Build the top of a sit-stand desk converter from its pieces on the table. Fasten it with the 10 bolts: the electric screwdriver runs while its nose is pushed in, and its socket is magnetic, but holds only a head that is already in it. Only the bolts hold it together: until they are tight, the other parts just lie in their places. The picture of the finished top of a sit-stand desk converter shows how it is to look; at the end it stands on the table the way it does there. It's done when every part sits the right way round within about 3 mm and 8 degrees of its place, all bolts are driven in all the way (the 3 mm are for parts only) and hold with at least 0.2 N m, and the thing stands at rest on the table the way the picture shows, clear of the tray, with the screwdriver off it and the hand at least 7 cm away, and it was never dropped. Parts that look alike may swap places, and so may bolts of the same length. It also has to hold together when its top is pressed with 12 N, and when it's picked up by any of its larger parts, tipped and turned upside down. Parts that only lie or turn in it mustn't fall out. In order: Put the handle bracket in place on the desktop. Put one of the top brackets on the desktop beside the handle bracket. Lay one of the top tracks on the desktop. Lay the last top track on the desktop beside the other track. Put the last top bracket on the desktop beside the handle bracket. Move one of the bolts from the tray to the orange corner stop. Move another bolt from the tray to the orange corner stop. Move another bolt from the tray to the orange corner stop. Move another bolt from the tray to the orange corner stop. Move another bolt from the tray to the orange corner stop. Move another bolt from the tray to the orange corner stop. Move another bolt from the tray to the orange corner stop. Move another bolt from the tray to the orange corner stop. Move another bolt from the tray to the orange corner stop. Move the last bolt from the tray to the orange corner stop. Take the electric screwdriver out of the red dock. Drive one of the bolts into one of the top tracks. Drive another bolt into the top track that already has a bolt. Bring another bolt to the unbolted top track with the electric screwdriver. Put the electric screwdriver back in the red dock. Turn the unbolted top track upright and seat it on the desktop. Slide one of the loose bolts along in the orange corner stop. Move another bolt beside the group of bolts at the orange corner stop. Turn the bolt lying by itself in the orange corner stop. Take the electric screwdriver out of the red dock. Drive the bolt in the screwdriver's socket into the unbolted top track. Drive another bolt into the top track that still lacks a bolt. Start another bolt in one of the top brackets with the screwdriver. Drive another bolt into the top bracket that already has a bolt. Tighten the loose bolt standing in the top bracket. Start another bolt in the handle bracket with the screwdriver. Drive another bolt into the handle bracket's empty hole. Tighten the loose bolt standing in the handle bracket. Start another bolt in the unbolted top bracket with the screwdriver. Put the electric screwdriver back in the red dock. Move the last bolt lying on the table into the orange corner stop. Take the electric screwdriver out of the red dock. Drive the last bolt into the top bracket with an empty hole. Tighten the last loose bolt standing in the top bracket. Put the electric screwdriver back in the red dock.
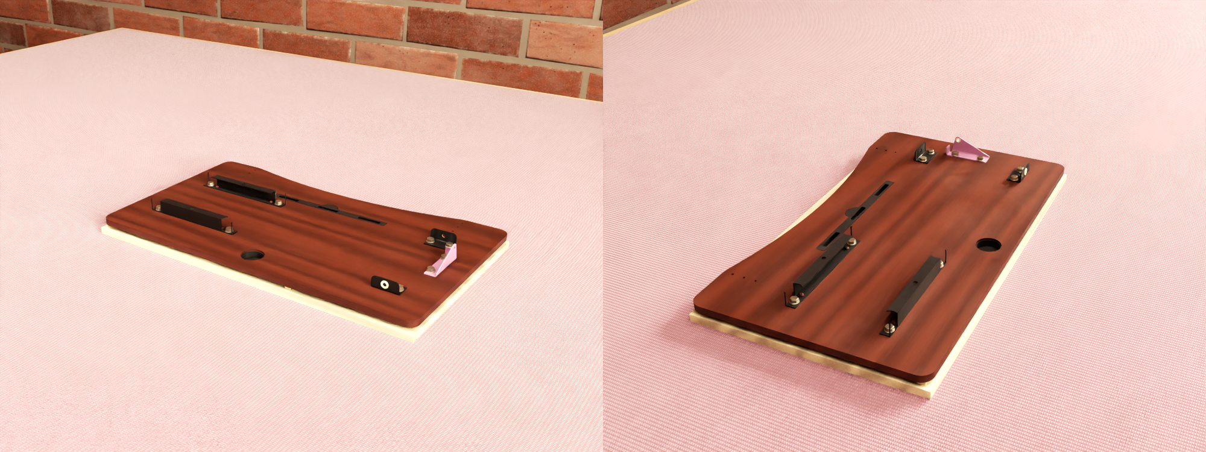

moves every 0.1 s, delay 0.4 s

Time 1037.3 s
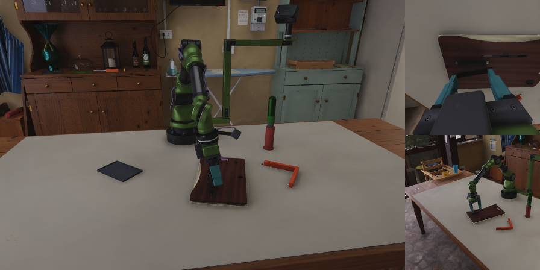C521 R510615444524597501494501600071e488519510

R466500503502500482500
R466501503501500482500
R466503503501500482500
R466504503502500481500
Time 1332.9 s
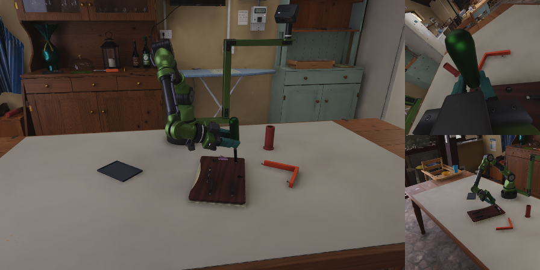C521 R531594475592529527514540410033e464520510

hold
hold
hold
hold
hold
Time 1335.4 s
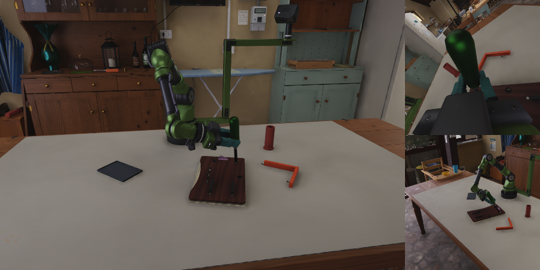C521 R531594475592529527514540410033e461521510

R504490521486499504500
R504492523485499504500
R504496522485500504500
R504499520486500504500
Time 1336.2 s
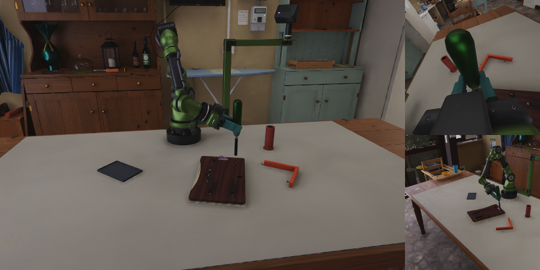C521 R534587489588545516512510401033e467505530

hold
hold
R500499500500501500500
hold
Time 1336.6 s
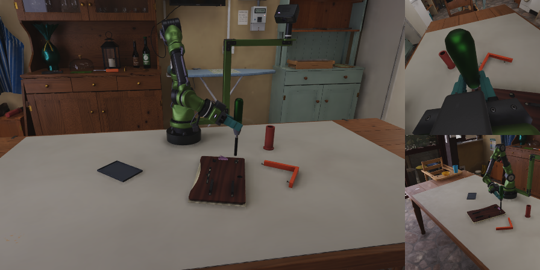C521 R536588494586550510512500401033e471501538

R500499500500500500500
hold
hold
hold
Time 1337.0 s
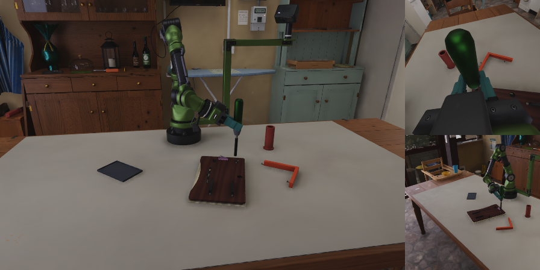C521 R536588494586550510511500401033e471501538

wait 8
R500501500
R501505499
R502508499
R502507500
R502506500
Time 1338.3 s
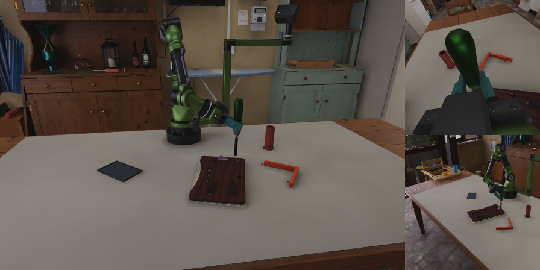C521 R536588494586551510512500401033e471501538

R501505500
hold
R499501500
hold
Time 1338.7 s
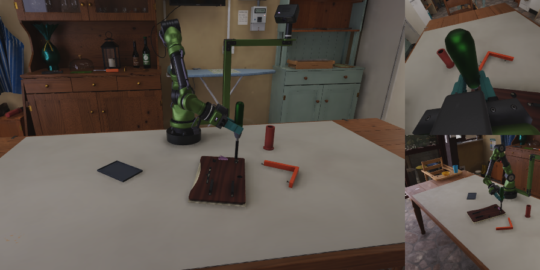C521 R537592494586550510512500401033e470503535

R500500500
R500500500
hold
R500501500
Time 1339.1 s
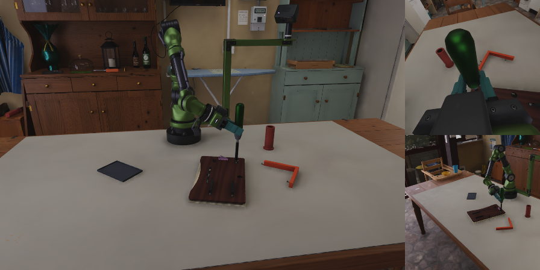C521 R537593494586550510512500401033e470503534

R500504500
R500506500
R500507500
R500506500
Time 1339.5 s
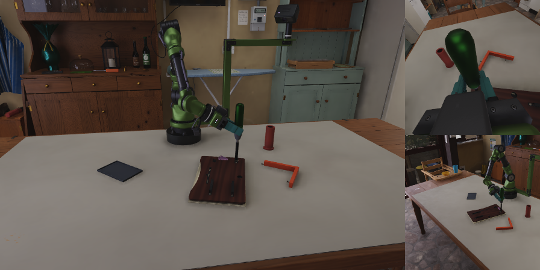C521 R537593494586550510512500401033e470503534

hold
hold
hold
hold
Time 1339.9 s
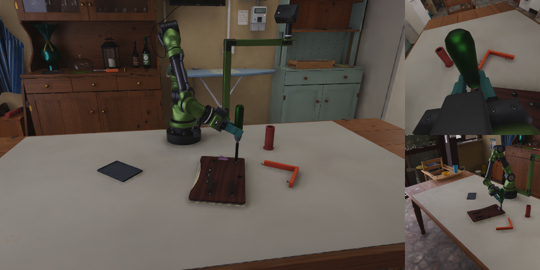C521 R537594494586550510512500401033e469504532

hold
hold
hold
hold
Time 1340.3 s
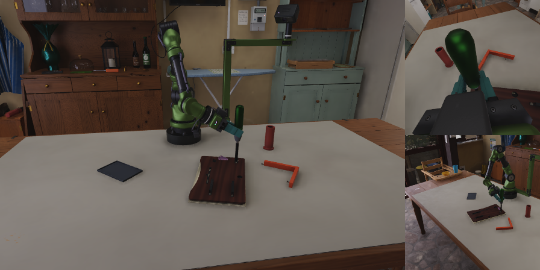C521 R537594494586550510512500401033e469504532

hold
hold
hold
hold
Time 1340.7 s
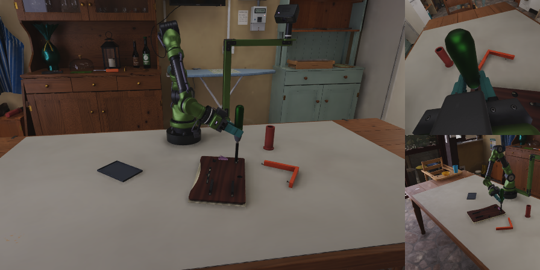C521 R537594494586550510512500401033e469504532

hold
R500504500
R500505500
hold
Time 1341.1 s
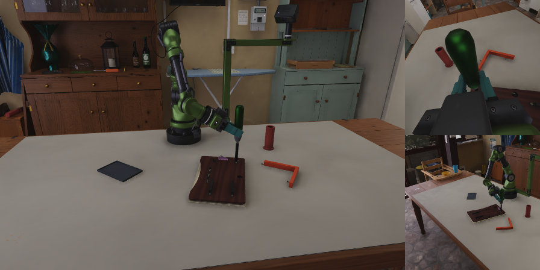C521 R537594494586550510512500401033e469504532

R501505501
hold
hold
hold
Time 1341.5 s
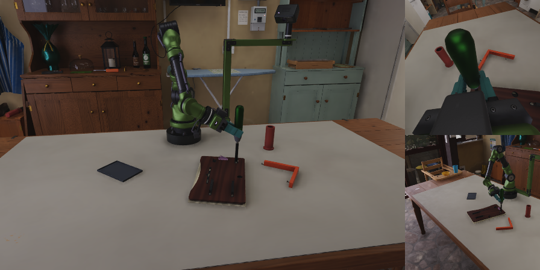C521 R536595494586550510512500401033e469504531

hold
hold
hold
hold
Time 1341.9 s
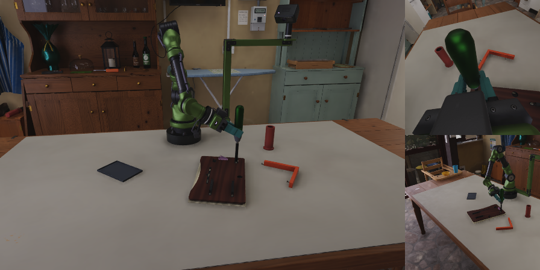C521 R537595494586550510512500401033e469504532

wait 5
R500504500
R500501500500500500500
R500498498501500500500
R499498495504500499500
R497500491508500498500
R496501488511500496500
R495502485514500495500
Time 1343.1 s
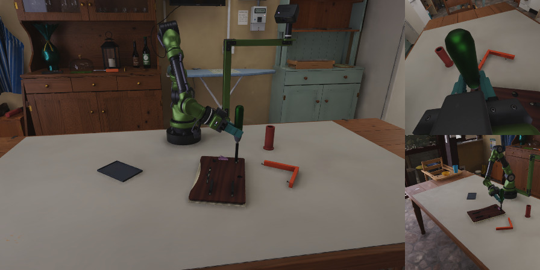C521 R536595494586550510512500401033e469504532

R495503483515501495500
R495504483516501495500
R496505485514501496500
R497505488511501496500
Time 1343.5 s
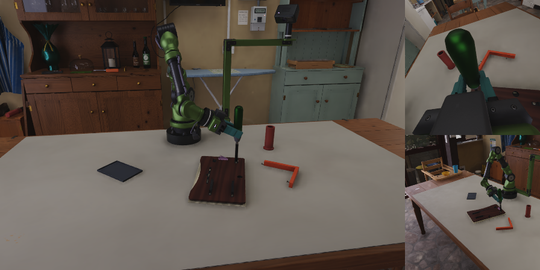C521 R535594490588545516512511401033e467507526

R497503491508500497500
R498501493505500498500
R499497495
R499493496
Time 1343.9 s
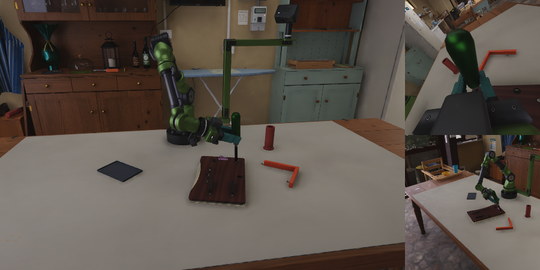C521 R533595483591534525514533407033e462516515

R499494497
hold
hold
hold
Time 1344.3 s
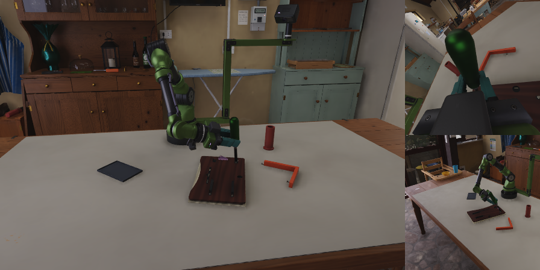C521 R532596480592528528515541410033e461520511

Re492503500
hold
hold
hold
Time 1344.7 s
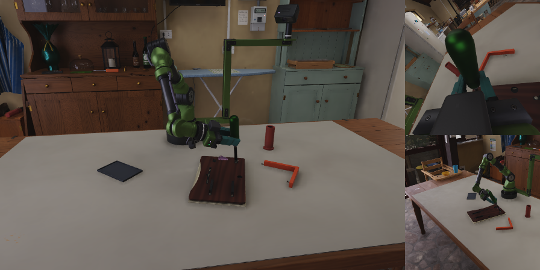C521 R532594480592529528515540410033e461519511

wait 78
R500498500500500501500
R500496500499501503500
R500494499498501506500
R500493498498502509500
R500492498497503512500
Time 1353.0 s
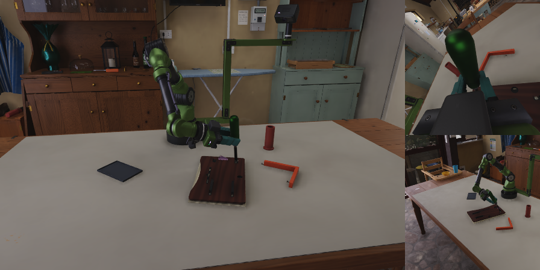C521 R532594480592528528515540410033e459520511

R499491498497504515500
R498491497497504517500
R498492496498505517500
R498493495498507517500
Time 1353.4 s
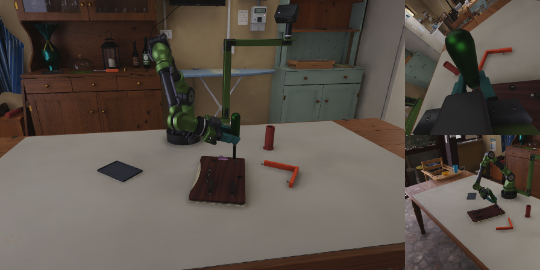C521 R532592479589537525509540409033e462515516

R499493496499507516500
R498494496500508516500
R498495496500509516500
R498495496501510515500
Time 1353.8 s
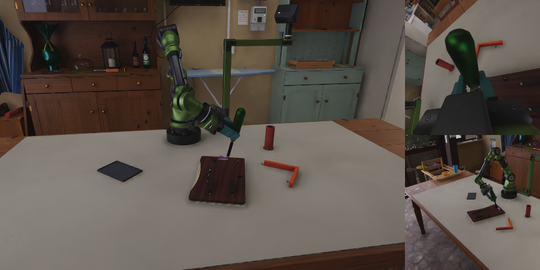C521 R531589478579559518493537407033e470507526

R498495496502511514500
R498495496502512514500
R498495497503513513500
R498495497503514511500
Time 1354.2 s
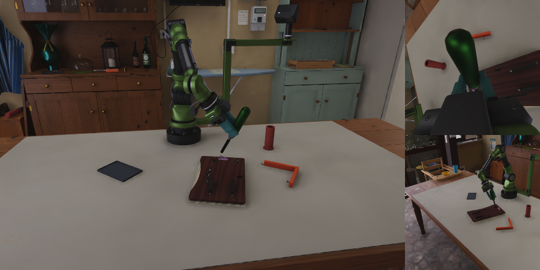C521 R530586476563577508473532409033e476502535

R499494497502515510500
R499492496502516509500
R499491496502517507500
R499490496501517506500
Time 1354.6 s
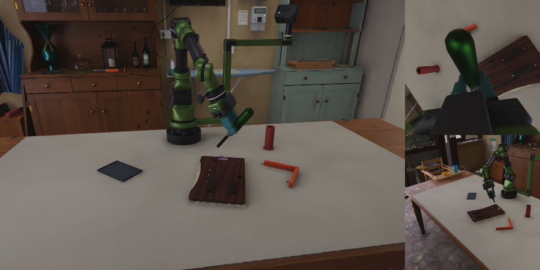C521 R529584474546589502451527417033e480500540

R499488496500517505500
R500487496500518504500
R501486496499518503500
R500485496497518503500
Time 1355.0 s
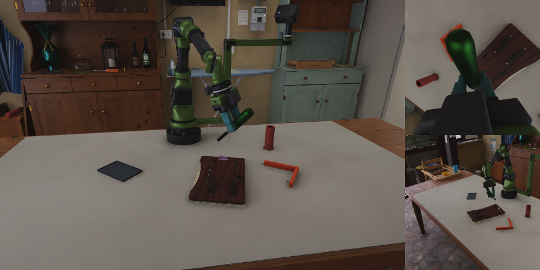C521 R529582473533594496429522433033e482500542

R499484496496518502500
R500484496496518502500
R500483495495518502500
R500483495493517502500
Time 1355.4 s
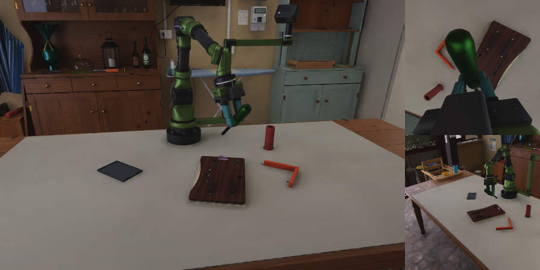C521 R529576471524596488412516455033e483499546

R500483495492516502500
R499482496492516502500
R498482496491516503500
R498482496491516503500
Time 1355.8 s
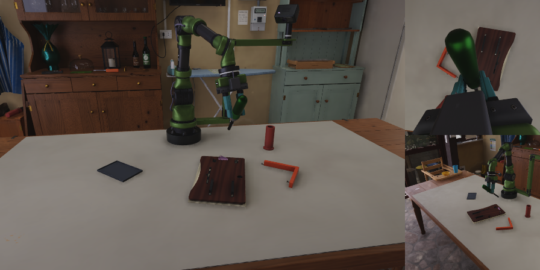C521 R529569469516596476403511480033e483498550

R498482496490516504500
R499482496490515504500
R498484496490514505500
R498487497491513505500
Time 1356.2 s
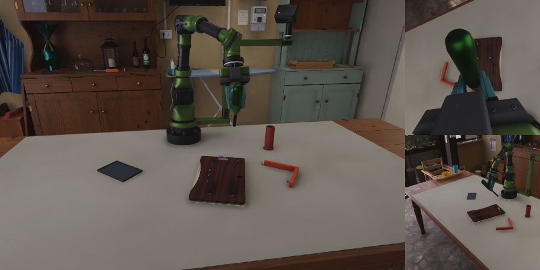C521 R528562467505592461400506503033e483497554

R499490498494511504500
R500497499499510502500
R502507501505511499500
R504514503508512497500
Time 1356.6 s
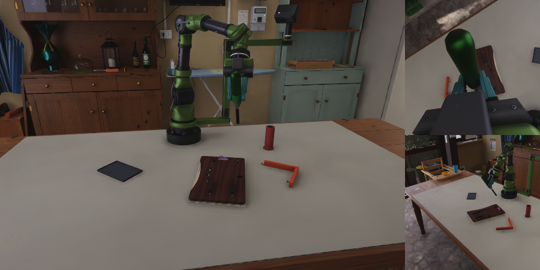C521 R527555465488585449403502525033e484497554

R505517504510513496500
R505518504510515496500
R505518504509515496500
R505518505508515495500
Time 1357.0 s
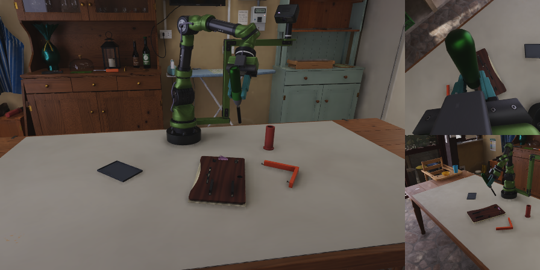C521 R528554465477584451409500541033e487498550

R505518505508516495500
R505518504508516495500
R506519504507516495500
R507518504506516494500
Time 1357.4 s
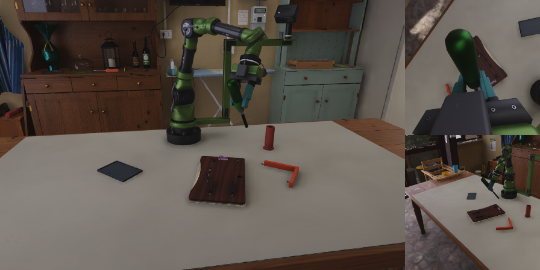C521 R529561466474591467418498558033e492501541

R507518504505516494500
R507518503504517495500
R507519503504517495500
R507518503504517495500
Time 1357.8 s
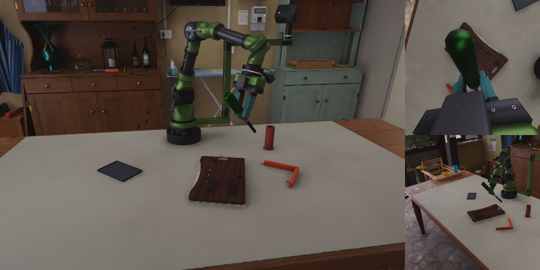C521 R532571468476596486437496577033e495504534

R507518504504518496500
R508518503503518496500
R508518503502517496500
R508517503501517496500
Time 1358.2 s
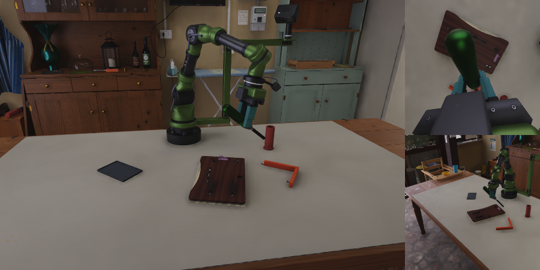C521 R535579470483599498458494591033e497507530

R509517503502518497500
R510517502502518497500
R509517501501518497500
R507517502501518498500
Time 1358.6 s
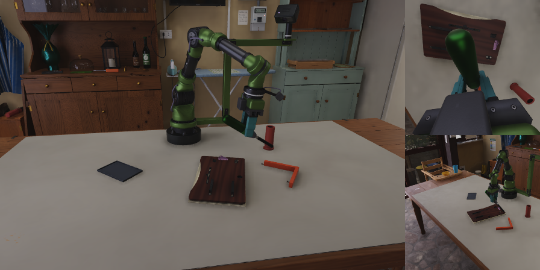C521 R539588471491599507484492598033e498509526

R507517502501518498500
R507518502501518499500
R506518502501518499500
R506517501501516499500
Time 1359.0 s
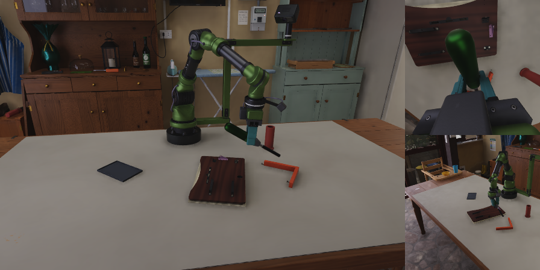C521 R543596472498599511511489599033e499511524

R506515501501514499500
R504513501501511500500
R502511500500507500500
R501508500500504500500
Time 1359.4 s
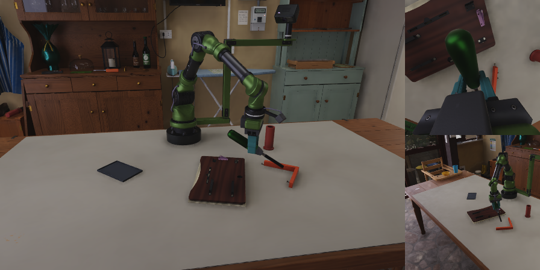C521 R546604473504599512538487592033e501513522

hold
R500500500
R500499500
hold
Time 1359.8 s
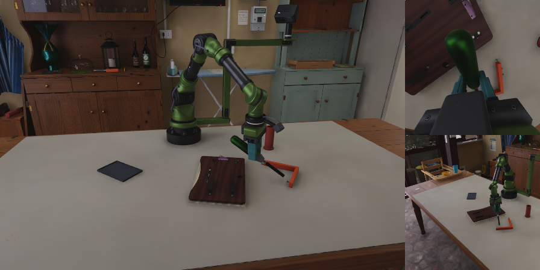C521 R548611473507599512553486584033e503515520

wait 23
R501501500
R503503501
R504504501
R502504500
R501503499
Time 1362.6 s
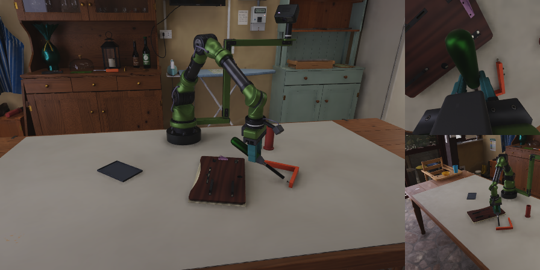C521 R548612473507599512554486583033e504515520

R501502499
R501501499
hold
R500500500
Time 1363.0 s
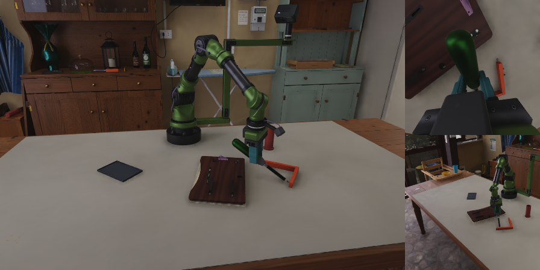C521 R549614473507599512554486583033e505516519

hold
hold
Re504501501
hold
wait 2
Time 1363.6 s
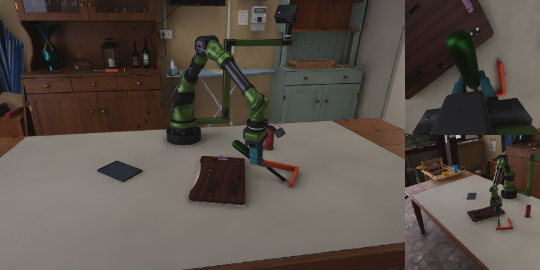C521 R549614473508599512554486583033e505517519

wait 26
R500499501500500501500
R500498501498499502500
R500498501494498504500
R501498502490497507500
